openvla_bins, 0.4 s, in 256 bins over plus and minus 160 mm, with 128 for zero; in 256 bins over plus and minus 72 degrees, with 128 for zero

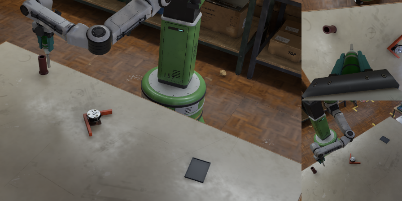R -472 -244 2035, -5 77 63, 91 30 -29, 37. Base. Camera 1349, 5 -78 -63

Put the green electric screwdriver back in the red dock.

91 102 162 130 97 102 74 128 128 128
